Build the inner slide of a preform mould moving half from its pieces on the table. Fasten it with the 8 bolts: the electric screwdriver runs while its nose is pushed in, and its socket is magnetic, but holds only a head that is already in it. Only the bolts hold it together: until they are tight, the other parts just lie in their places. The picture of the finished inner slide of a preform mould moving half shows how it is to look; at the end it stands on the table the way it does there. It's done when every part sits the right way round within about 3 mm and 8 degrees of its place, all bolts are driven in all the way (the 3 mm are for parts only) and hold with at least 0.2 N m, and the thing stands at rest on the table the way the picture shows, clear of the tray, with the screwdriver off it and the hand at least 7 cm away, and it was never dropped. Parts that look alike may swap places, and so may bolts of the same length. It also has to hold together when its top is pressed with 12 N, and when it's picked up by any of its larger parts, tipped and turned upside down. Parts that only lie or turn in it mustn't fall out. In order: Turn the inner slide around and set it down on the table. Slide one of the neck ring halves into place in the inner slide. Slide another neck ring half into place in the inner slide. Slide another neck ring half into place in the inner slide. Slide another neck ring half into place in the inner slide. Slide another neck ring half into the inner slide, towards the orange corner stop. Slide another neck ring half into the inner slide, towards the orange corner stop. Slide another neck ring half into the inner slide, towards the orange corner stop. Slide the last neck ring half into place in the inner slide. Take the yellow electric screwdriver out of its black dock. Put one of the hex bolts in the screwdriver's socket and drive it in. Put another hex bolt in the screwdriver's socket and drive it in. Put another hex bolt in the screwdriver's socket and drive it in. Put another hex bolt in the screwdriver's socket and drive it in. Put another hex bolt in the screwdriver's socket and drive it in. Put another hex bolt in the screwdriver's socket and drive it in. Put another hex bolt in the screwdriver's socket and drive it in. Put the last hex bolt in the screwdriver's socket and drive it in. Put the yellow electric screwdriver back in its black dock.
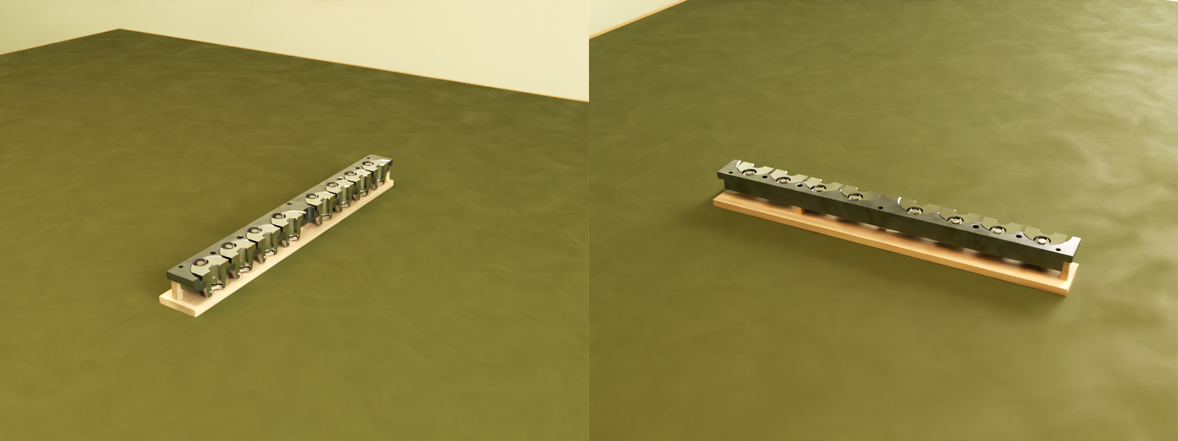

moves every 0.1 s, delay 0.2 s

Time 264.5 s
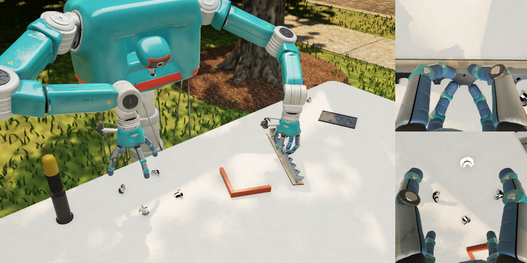C532 R454651451501600500579500562126t500427623i572500623m500572623r428500623e390582422 L579675501499600498423501563023t500522623i518500619m500485623r474500624e580600571

Lt500494498i500500502m500509495r511500496
hold
L502506504t500494498r511500496
L502502505
L502495505m500507497
L502488504t500495498i499500501r504500499
L500483503501496499500t500496498m500509496r506500498
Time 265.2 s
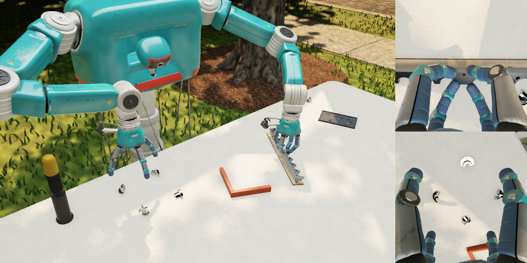C532 R454652450501600500579500562126t500427623i572500623m500572623r428500623e390582422 L579674501500600499423500563018t500519622i519500620m500488622r480500622e580599571

L496483502500488499500t500496498i497500499m500508496r506500498
L493488502500482500500t500496499i496500499m500506498r506500498
L501501500500504500500t500496499i495500499m500505498r506500498
Lt500496499i494500498m500505498r505500498
Lt500495498i493500497m500506497r506500497
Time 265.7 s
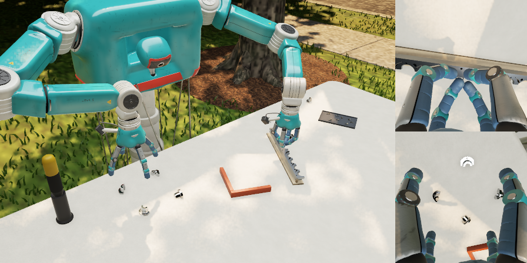C532 R454651451501600500579500562126t500427623i572500623m500572623r428500623e390582422 L579670502500600500417501556001t500513620i515500619m500498618r488500619e581597572

Lt500495498i493500497m500507497r507500497
Lt500495498i493500497m500507496r508500496
Lt500494498i493500497m500508495r509500496
Lt500493497i493500497m500509494r510500495
L500492501t500497499i496500499m500503498r505500498
L500484500t500503501i503500502m500491502r498500501
L500480500t500516503i516500504m500474505r483500504
